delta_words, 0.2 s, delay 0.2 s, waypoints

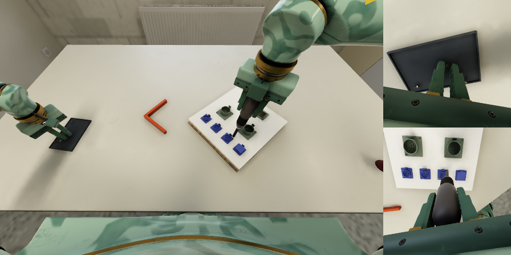R 157 298 245, 0 100 0, 82 0 -57, 34. L -501 482 267, -1 100 0, -57 0 -82, 10. Base. Head 0 58. Camera 509, 0 85 53, 100 0 0

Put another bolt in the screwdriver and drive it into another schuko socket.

R up 1 tipaway 0 close 34 L left 14 up 9 away 12 cw 7 B500500500 E501500
